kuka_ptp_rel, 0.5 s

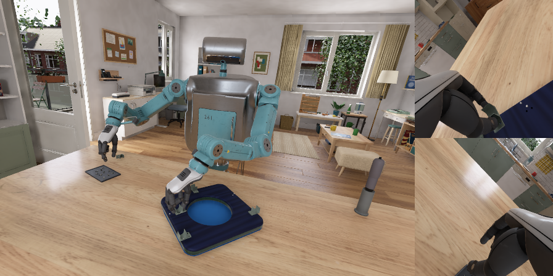R joints 15 52 2 117 47 -77 16, 480 -379 122, 0 1 -100, 100 8 0, 21, tips 15 21 124, 15 72 125, 6 43 74. L joints 57 1 -34 66 28 -70 -4, 632 24 82, 0 1 -100, -81 58 1, 9, tips 15 -30 124, 16 -63 125, 6 -45 63. Torso joints 269. Base. Camera 1134 258 497, -91 -28 -30, -31 95 7

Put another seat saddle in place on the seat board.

R: PTP_REL {A1 -0.04, A2 -0.07, A3 -0.07, A4 -0.10, A5 -0.08, A6 0.09, A7 -0.05}
L: PTP_REL {A1 0.54, A2 -1.02, A3 -5.19, A4 -4.39, A5 4.62, A6 5.22, A7 -3.59}
L: GRIP(0.0)
